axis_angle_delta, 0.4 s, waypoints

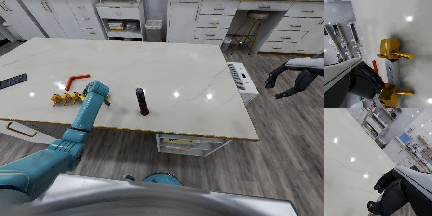R 451 -341 275, -1 0 -100, 98 17 -1, 31, tips 16 25 124, 21 69 124, 4 72 125. L 557 502 52, -16 83 -53, -99 -16 5, 0, tips 15 -51 120, 21 -50 124, 5 -47 123. Base. Camera 163 7 534, 57 6 -82, 10 -100 0

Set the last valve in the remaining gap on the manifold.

right gripper: 3.8; thumb: -0.1 -0.4 0.1; index: 0.0 0.4 0.1; middle: 0.0 0.2 0.0
left position: 0.0 0.0 0.0; rotation: -0.80 -0.50 -0.33 0.2; gripper: 0.0; thumb: 0.6 -2.7 -1.7; index: -0.3 2.3 -1.3; middle: 0.0 0.9 -0.5
base: 0.0 0.0 0.0
